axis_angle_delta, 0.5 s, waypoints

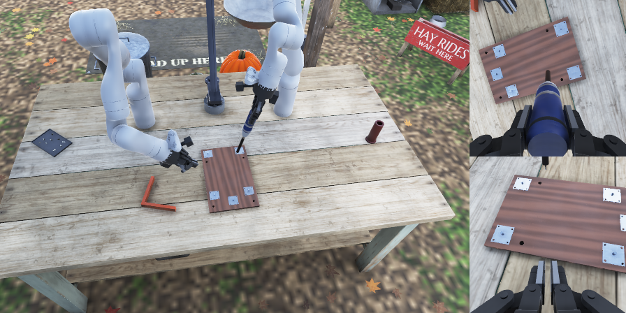R 405 -130 861, -17 64 -75, 98 22 -3, 6. L 347 106 1028, 7 -26 -96, -95 27 -14, 34. Camera 1171 -114 1844, -61 12 -78, 15 99 3

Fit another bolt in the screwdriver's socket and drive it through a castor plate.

right position: -1.7 -16.5 0.2; rotation: -0.85 0.28 -0.45 13.1; gripper: 0.8
left position: -4.7 -1.1 -1.4; rotation: 0.98 0.20 0.00 11.2; gripper: 0.0
